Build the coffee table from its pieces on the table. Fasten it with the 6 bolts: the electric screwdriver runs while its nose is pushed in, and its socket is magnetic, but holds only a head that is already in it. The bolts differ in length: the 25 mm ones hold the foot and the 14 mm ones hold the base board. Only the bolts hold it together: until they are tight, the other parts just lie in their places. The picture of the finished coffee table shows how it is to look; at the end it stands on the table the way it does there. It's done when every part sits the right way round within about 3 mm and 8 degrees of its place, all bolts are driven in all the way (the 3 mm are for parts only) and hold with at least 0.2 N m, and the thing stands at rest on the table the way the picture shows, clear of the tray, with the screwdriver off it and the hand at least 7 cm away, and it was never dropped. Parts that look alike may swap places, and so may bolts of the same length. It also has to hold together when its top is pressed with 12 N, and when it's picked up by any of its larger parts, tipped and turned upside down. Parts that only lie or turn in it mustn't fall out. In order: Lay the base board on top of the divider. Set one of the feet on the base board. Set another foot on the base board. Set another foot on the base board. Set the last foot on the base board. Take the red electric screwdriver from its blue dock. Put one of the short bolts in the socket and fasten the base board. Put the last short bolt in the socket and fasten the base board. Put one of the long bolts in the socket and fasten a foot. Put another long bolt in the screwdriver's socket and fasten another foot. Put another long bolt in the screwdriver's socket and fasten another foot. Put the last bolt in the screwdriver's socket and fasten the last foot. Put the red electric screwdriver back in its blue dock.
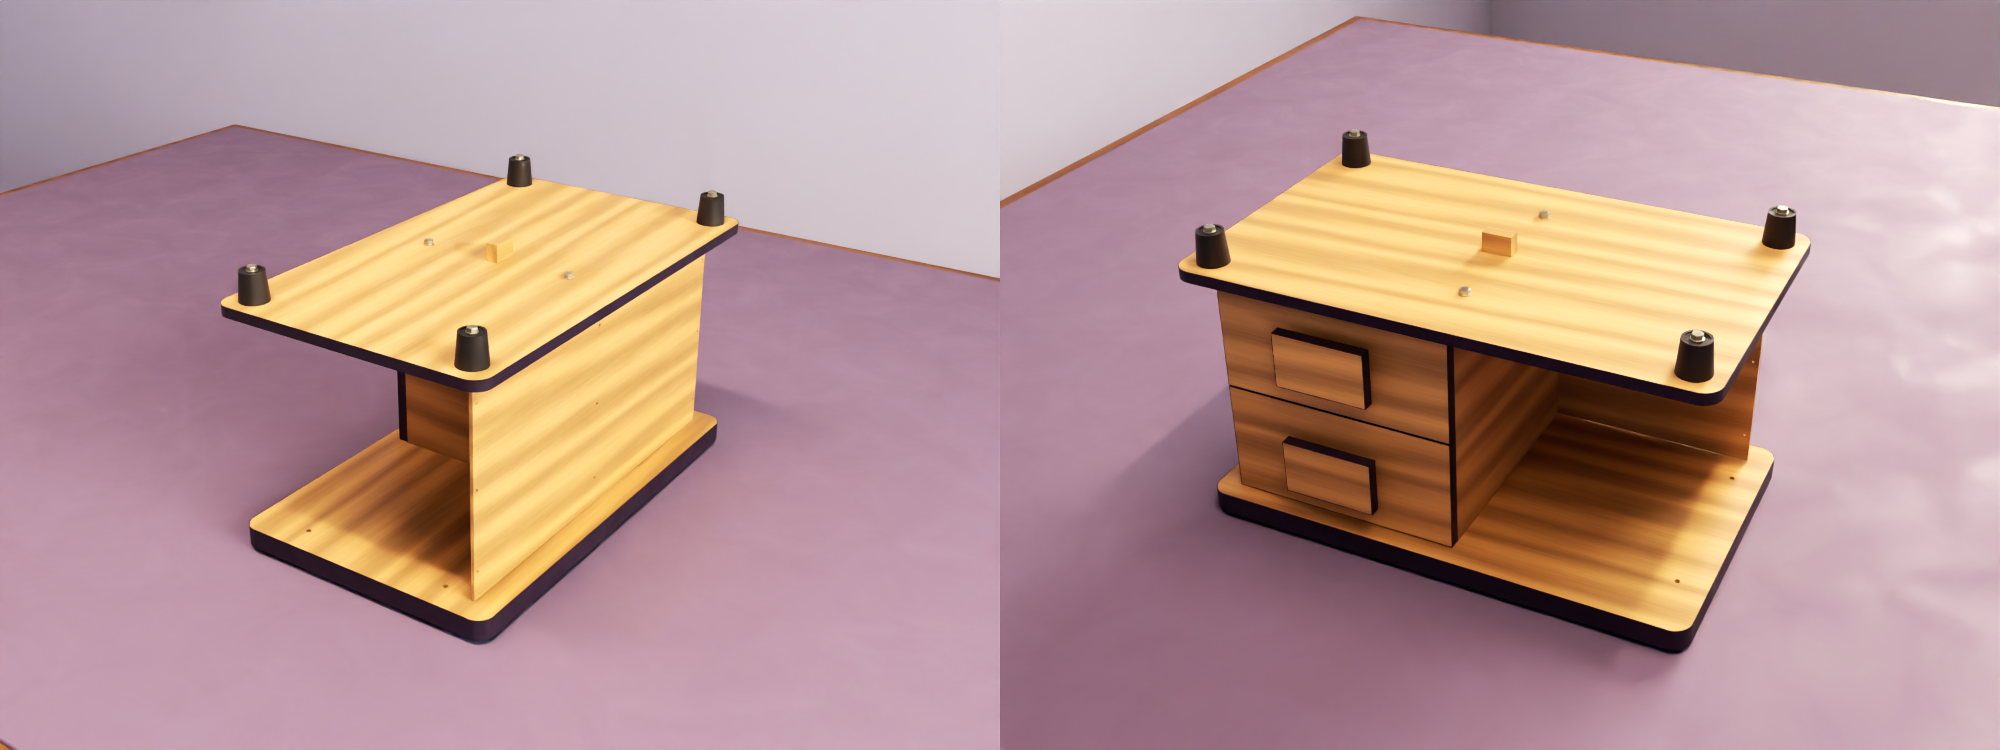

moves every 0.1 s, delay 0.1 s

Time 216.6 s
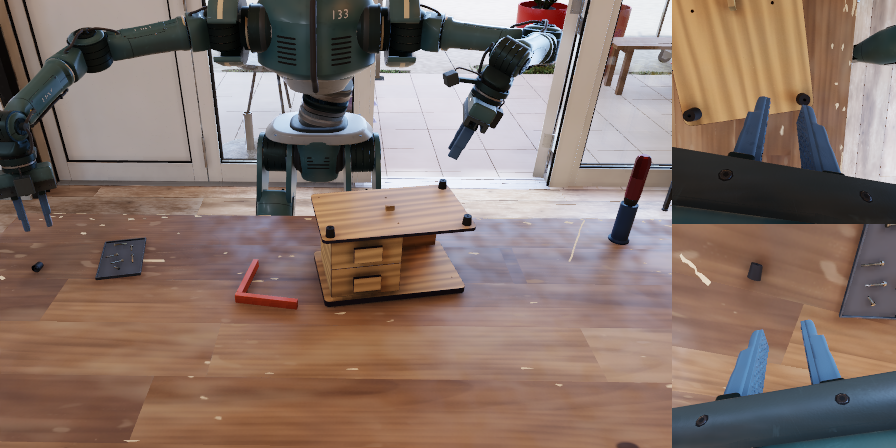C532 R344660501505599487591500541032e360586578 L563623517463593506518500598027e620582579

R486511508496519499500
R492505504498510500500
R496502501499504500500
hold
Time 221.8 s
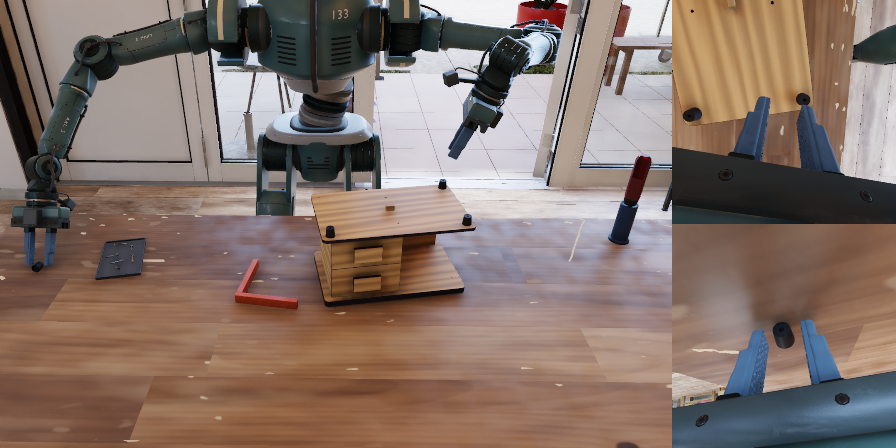C532 R335687504498582443600500498032e357594589 L563623517463593506518500598027e620582579

R500505501
R500505501
R500500500
R500500501
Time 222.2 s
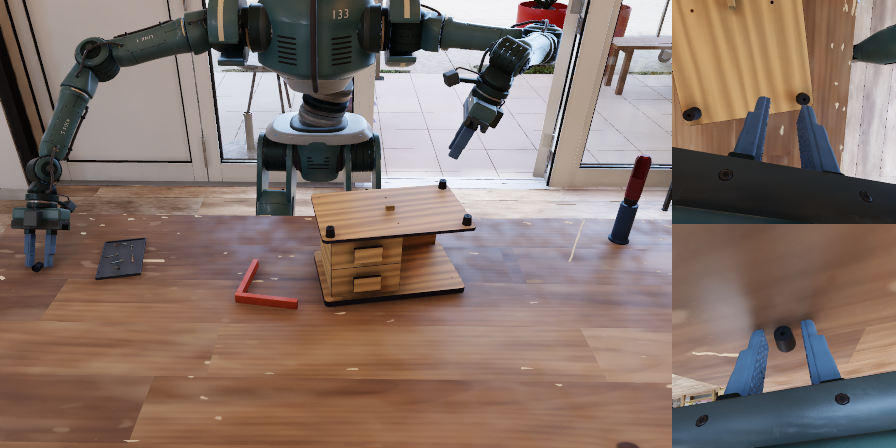C532 R335688504498582443600500498032e358595589 L564623517463593506518500598027e620582579

hold
hold
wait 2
R500500500500500500468
hold
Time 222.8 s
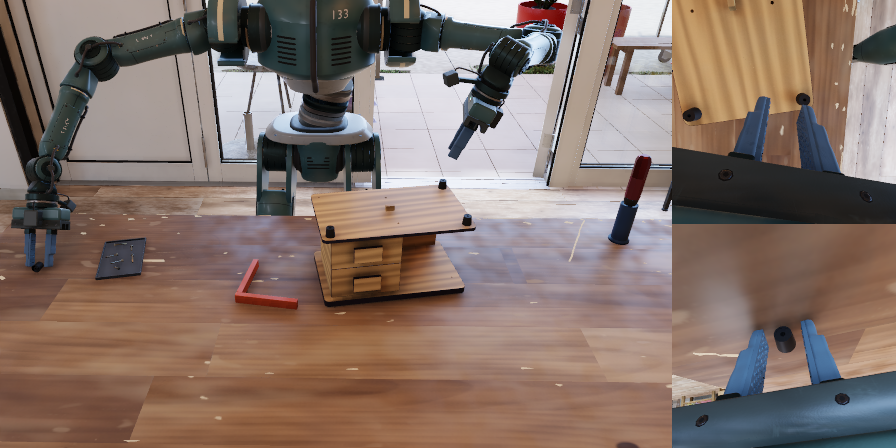C532 R335688504498582443600500498032e358595589 L563623517463593507518500598027e620582579

hold
hold
hold
hold
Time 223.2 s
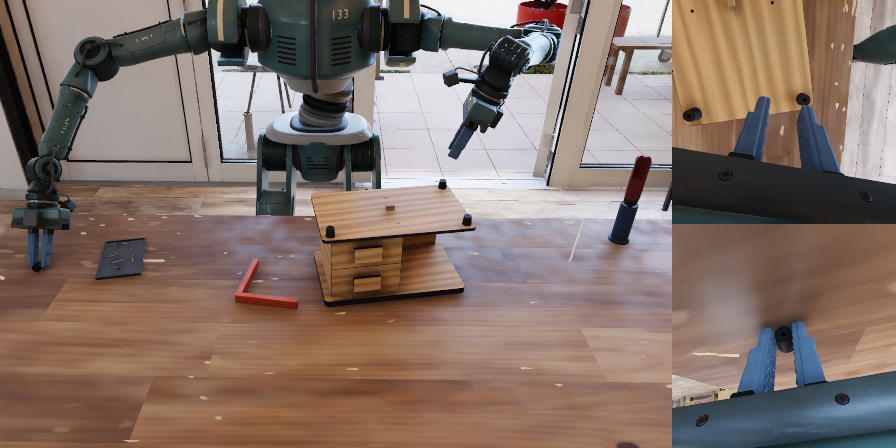C532 R335688504498582443600500498016e358595589 L563623517463593506518500598027e620582579

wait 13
R500497500
R500492500
R505485500501495500500
R513478499504488500500
R524476499508477501500
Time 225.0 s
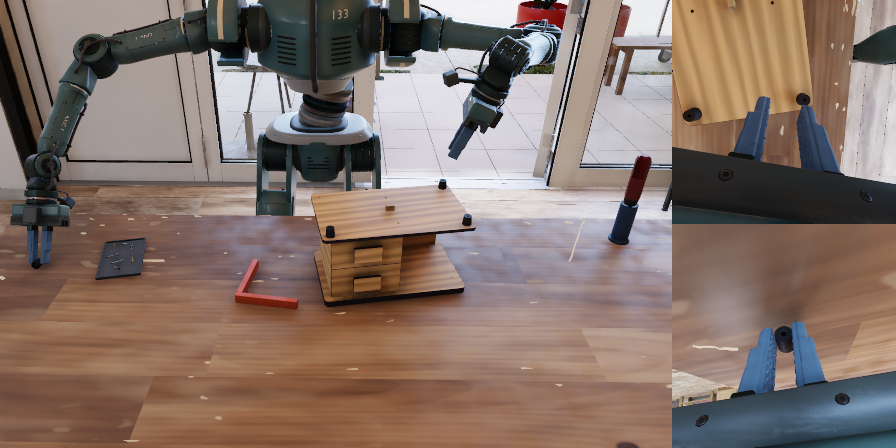C532 R336685504500583444600500500016e357593590 L563623517463593507518500598027e620582579

R535479501511466502500
R541482502512459504500
R542481502512458506500
R543480501512458508500
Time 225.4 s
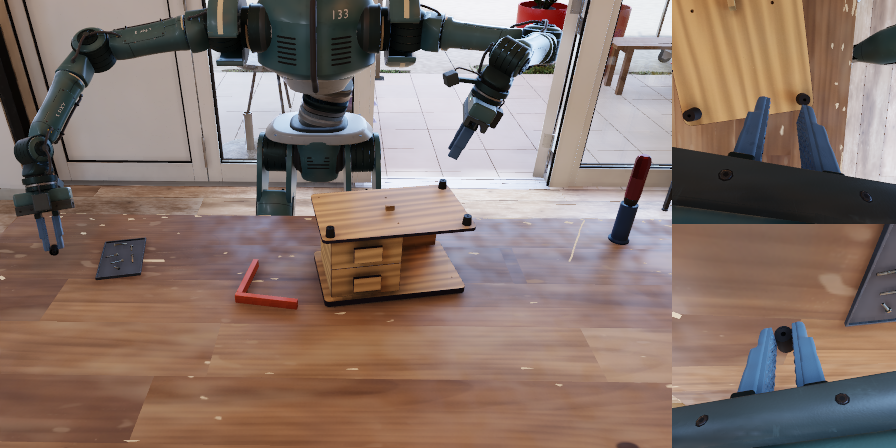C532 R349676505518590460590501544016e357590590 L563623517463593507518500598027e620582579

R544479501511458510500
R545478501509458511500
R545477502507458512500
R544479502505458513500
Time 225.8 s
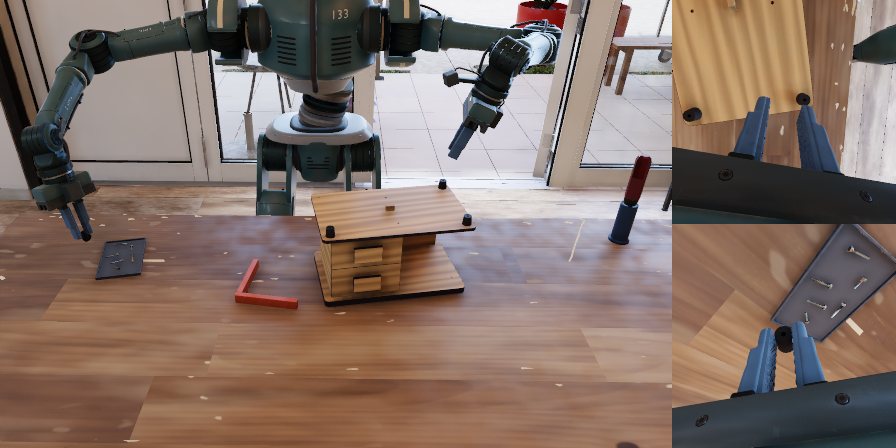C532 R367667506521597488548501588016e358589583 L563623517463593507518500598027e620582579

R542483502503458514500e506495482
R542486502500458514500
R543488502498458513500
R543489502496459513500
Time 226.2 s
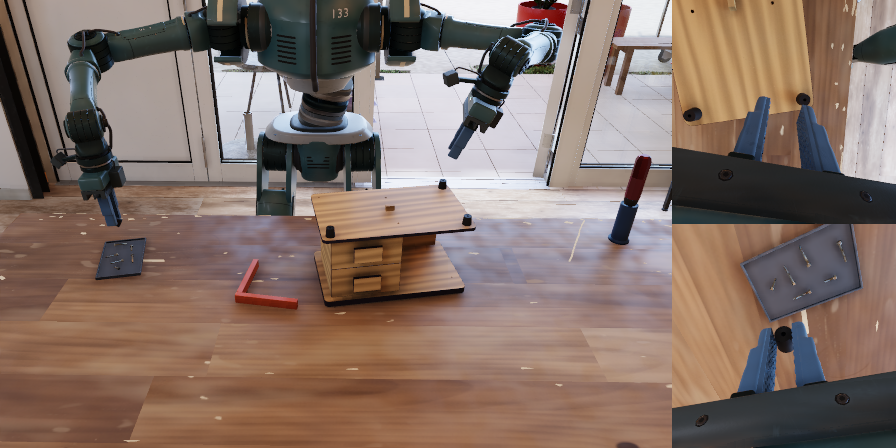C532 R386659507503600500487501599016e360587576 L563623517463593507518500598027e620582579

R544488501494459512500
R544488500493458511500
R545488499491458510500e506497486
R546489500489458508500
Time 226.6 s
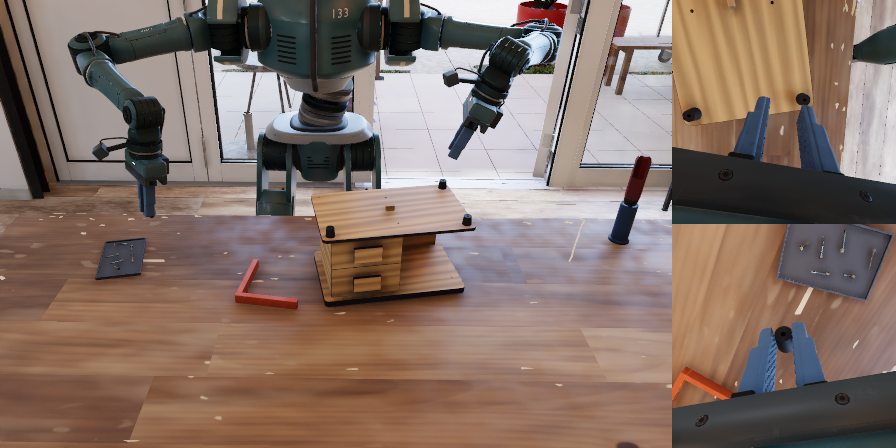C532 R404653507488599488432500573016e363587571 L563623517463593507518500598027e620582579

R546489502488459506500
R547488503487459504500
R547489502486458502500
R547488501486458500500e499498501
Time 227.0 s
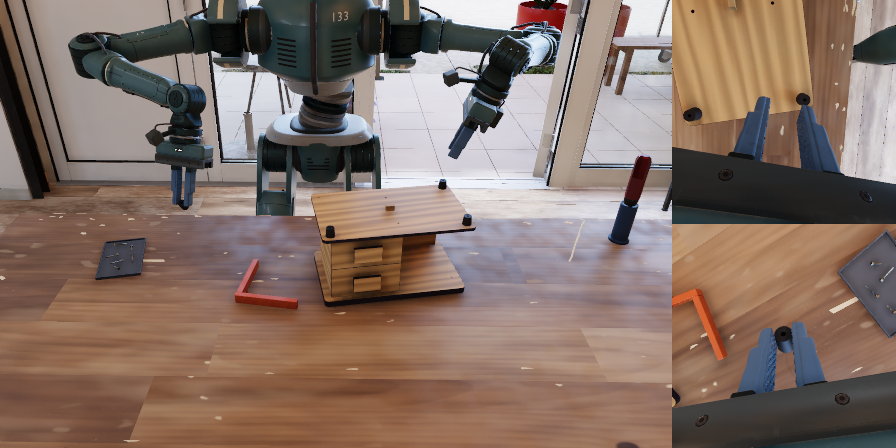C532 R424649508492593464402500520016e365587567 L563623517463593506518500598027e620583579

R546487501486459498500 Le500496501
R538488501488465497500e497498506
R528491501492472496500
R523495501494477496500
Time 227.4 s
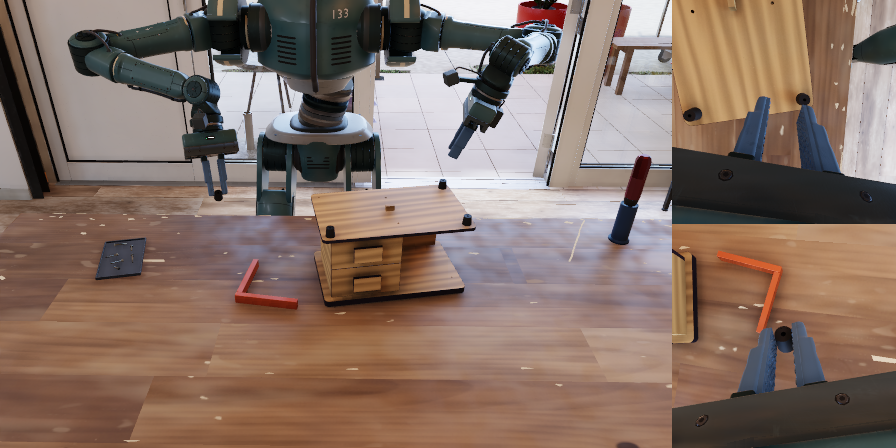C532 R443643509519584449407499463016e365585568 L563623517463593507518500598027e620582579

R522494501494479496500
R522494502495480495500
R521494502495480495500
R521495501495479495500
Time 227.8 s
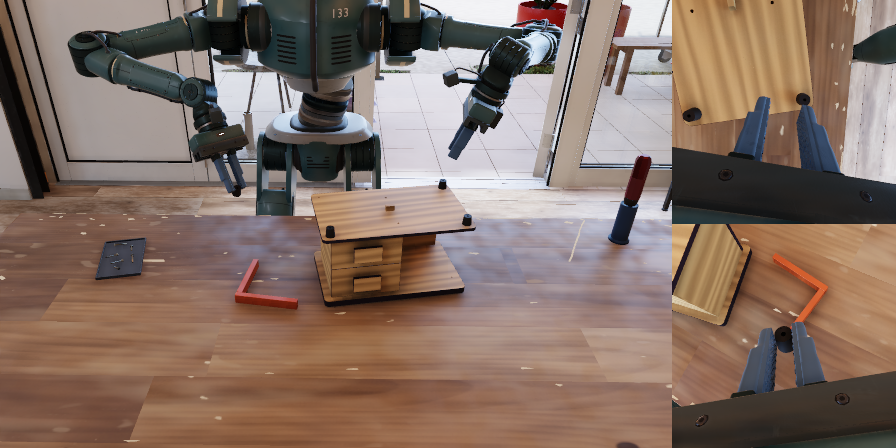C532 R452641510540578452424499435016e364586569 L563623517463593507518500598027e620582579

R521495501495479494500
R521495502496479494500
R521495503497479494500
R521494502497479494500
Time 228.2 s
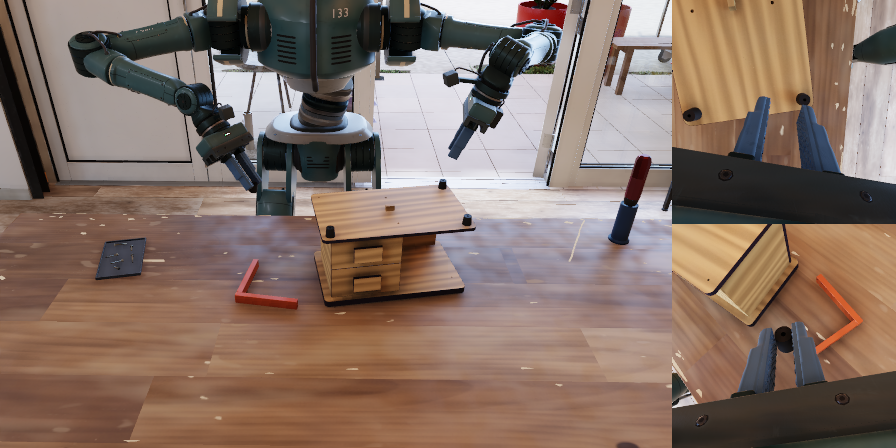C532 R461639510559571463447500415016e365586568 L563623517463593506518500598027e620582579

R521494501497479494500
R521494501497479493500
R522494501498478493500
R522494502499478493500
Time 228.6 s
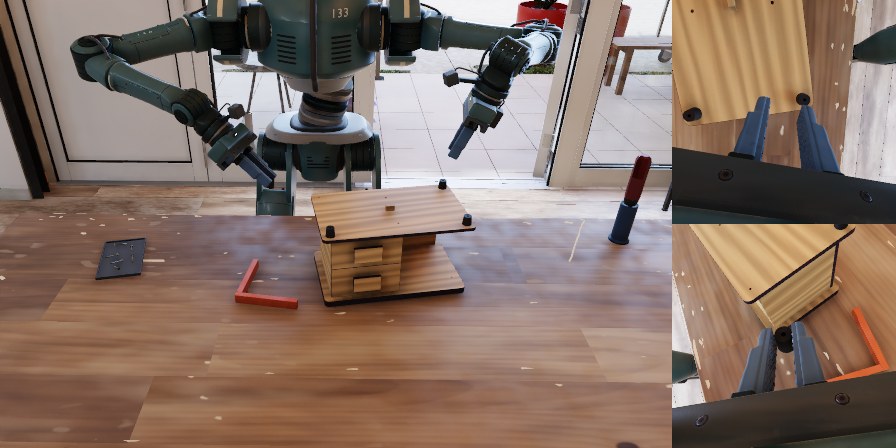C532 R470636511574564481475500403016e368588563 L563623517463593506518500598027e620582579

R523494502499479493500
R524496502499477492500
R526500503500475491500e529520474
R520508502501481493500
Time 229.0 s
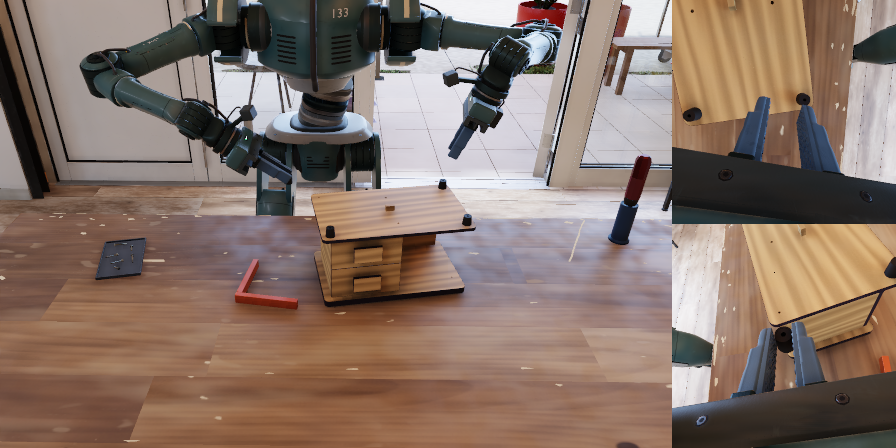C532 R480634512583556506508500400016e376595554 L563623517463593506518500598027e620582579

R511516499500490497500
R503517499500497499500
R500513500
R500508500
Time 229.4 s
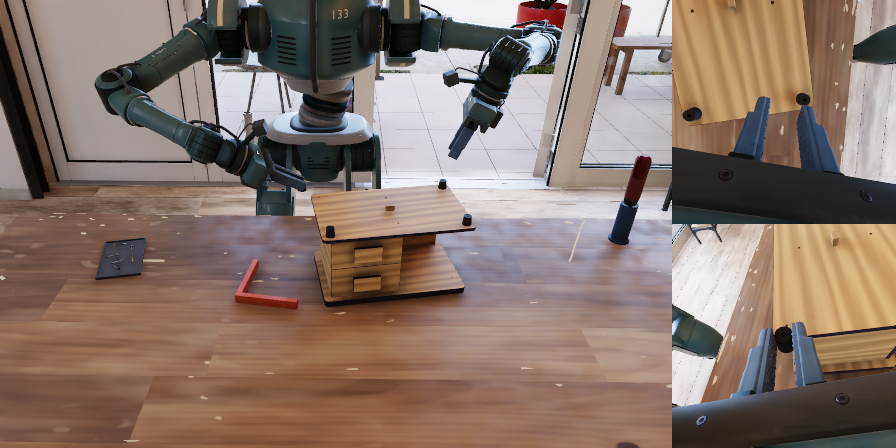C532 R485639512584550522526500403016e384602549 L563623517463593506518500598027e620582579

R500503500
hold
hold
hold
hold
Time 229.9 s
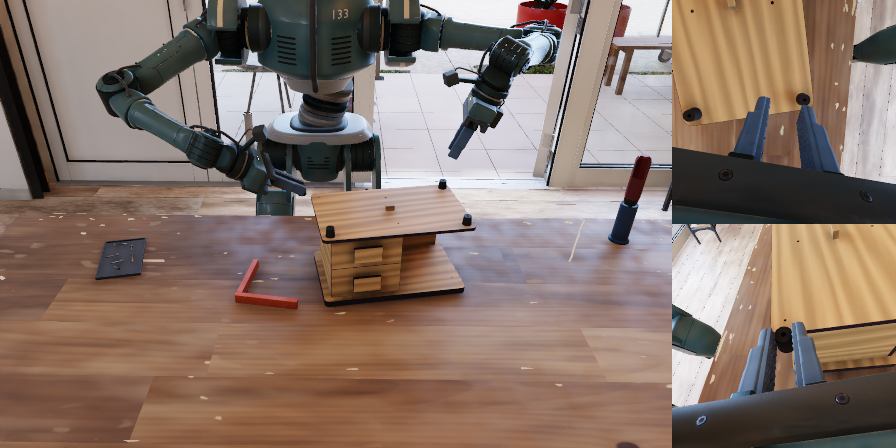C532 R485641512584550522526500403016e384602549 L563623517463593507518500598027e620582579

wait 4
R502500500
R506501501
R510501503
R515502505
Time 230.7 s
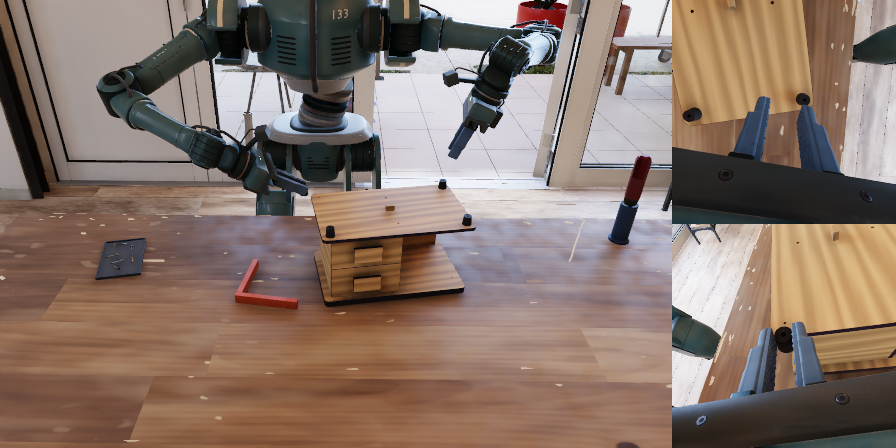C532 R487641512584550522526500403016e384603549 L563623517463593507518500598027e620582579

R517503505
R516503504
R511503502
R506503501
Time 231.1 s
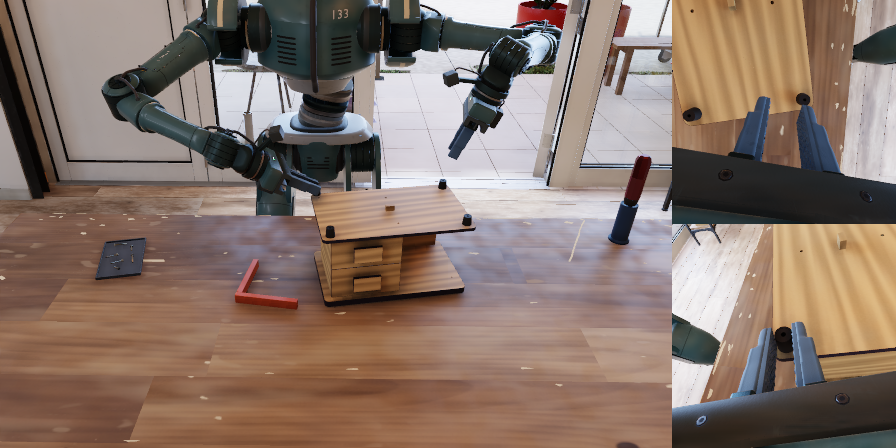C532 R493642514584550522526500403016e388604546 L563623517463593507518500598027e620582579

hold
R501501500
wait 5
R500501500
R499503500
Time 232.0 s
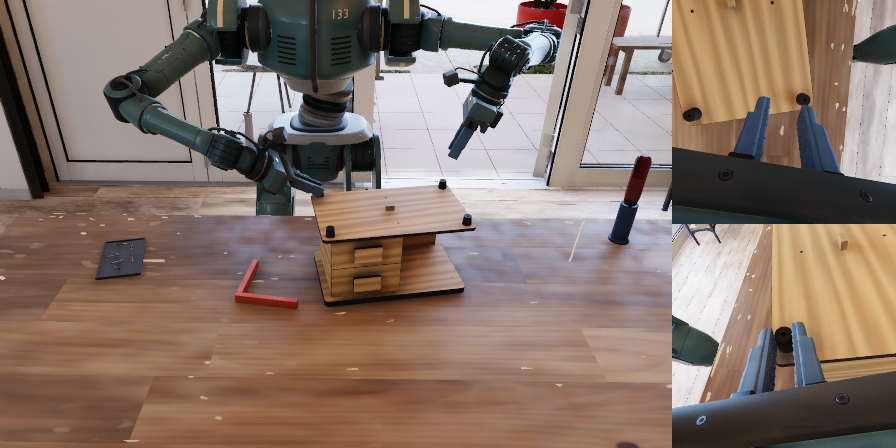C532 R494643514584550522526500403016e389604546 L563623517463593506518500598027e620582579

R499504500
R499504500
R500504500
R500500500
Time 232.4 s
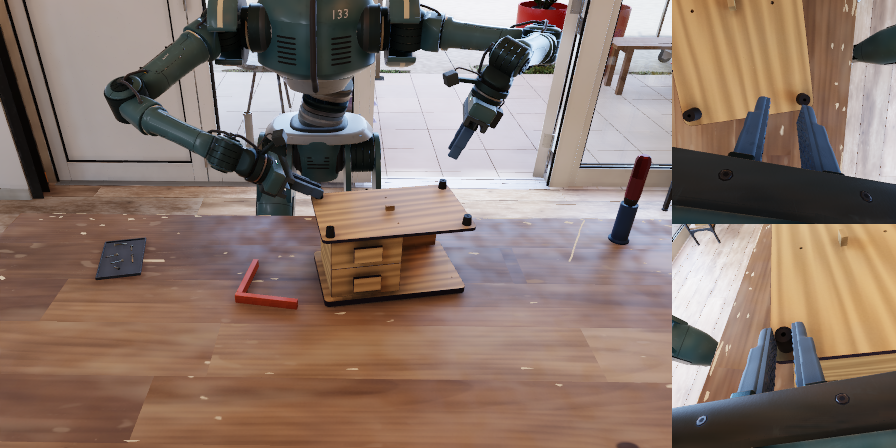C532 R494644514584550522526500403016e389605546 L563623517463593506518500598027e620582579

hold
hold
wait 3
R501500500500500500515
R501500500500500500511
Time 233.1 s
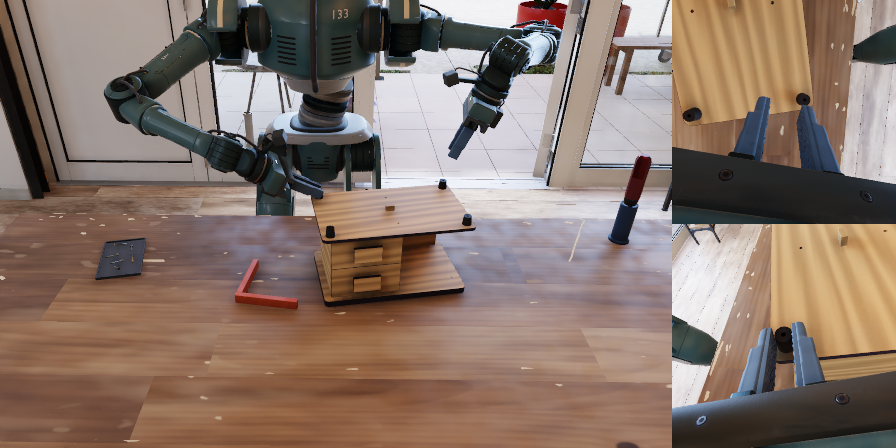C532 R494644514584550522526500403016e389605546 L563623517463593507518500598027e620582579

hold
hold
hold
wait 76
R500494501
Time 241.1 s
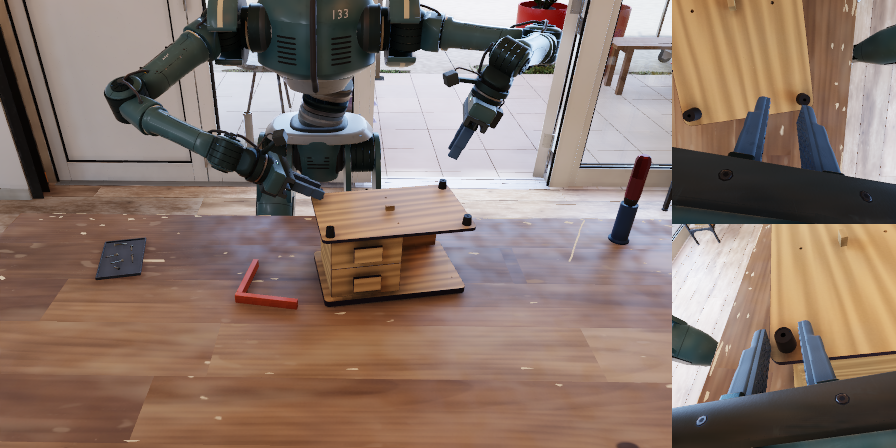C532 R494644514584550522526500403027e389605546 L563623517463593506518500598027e620582579

R500487502
R500474501498500506500
R500463500497500513500
R501462500495500518500
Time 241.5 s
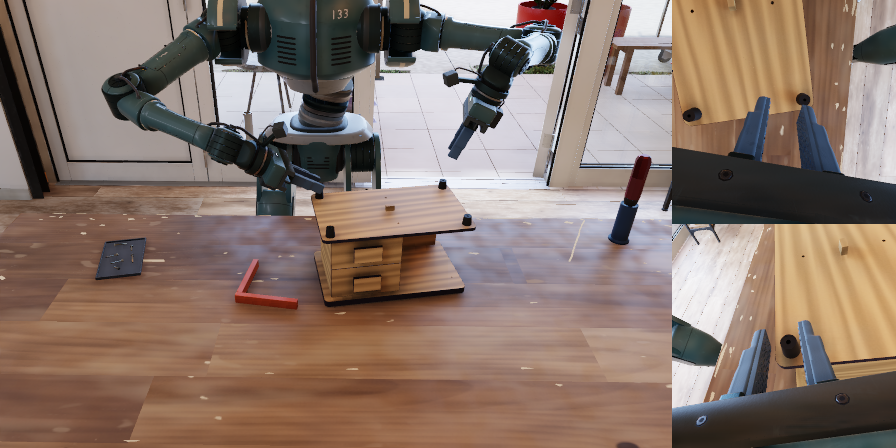C532 R494639515582553522526500403027e388601545 L563623517463593507518500598027e620582579

R502469501495500520500
R501477500496500517500
R500485500497500511500
R499493500499500506500
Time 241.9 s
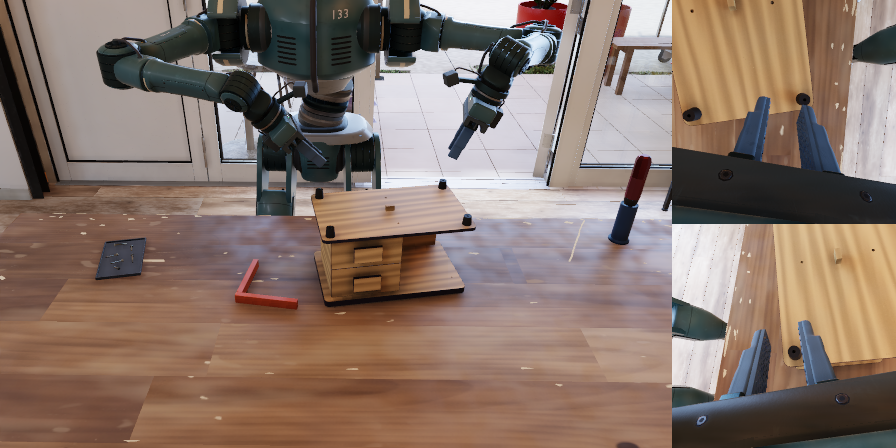C532 R495625515566574517525499403027e392582539 L563623517463593507518500598027e620582579

hold
hold
hold
hold
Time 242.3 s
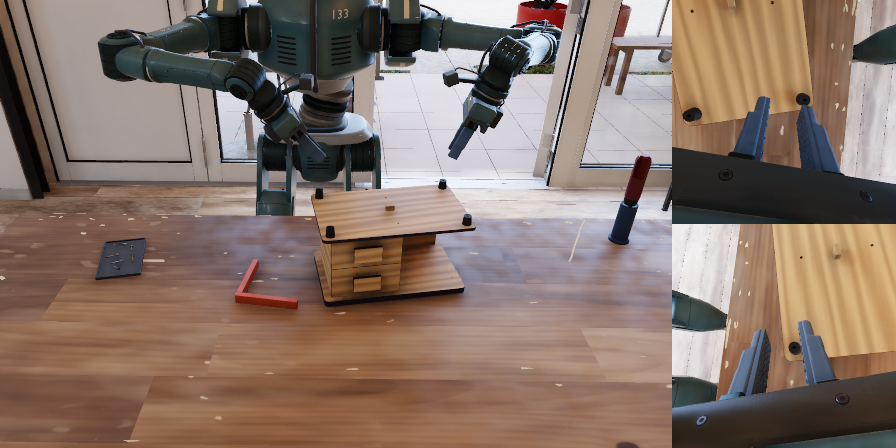C532 R495623515562577516525500403027e393579538 L563623517463593506518500598027e620582579

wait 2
B506501500
B515503500
B520503500
B516502500
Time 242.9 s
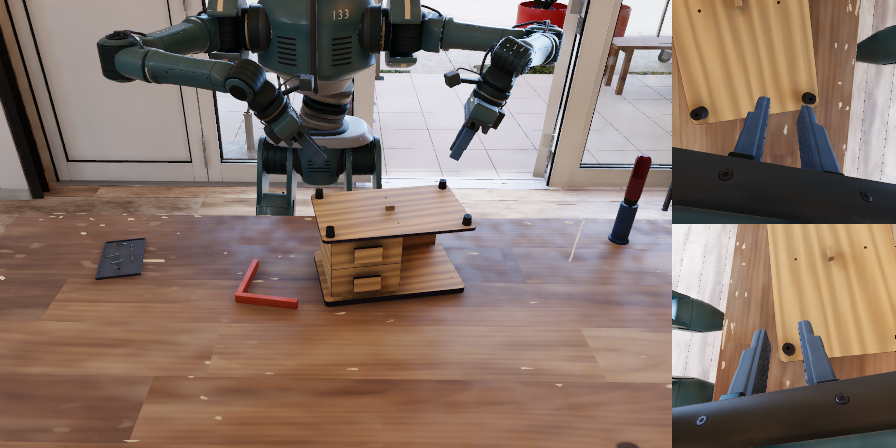C532 R495623511562577516525500403027e394579536 L564623514463593506518500598027e620582576

hold
hold
hold
hold
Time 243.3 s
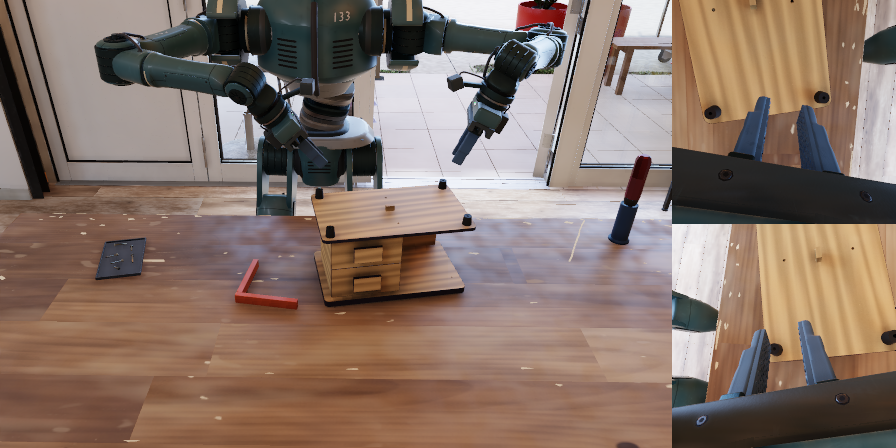C532 R496623508562577516525500403027e394579531 L564623511463593506518500598027e621582572

hold
hold
hold
hold
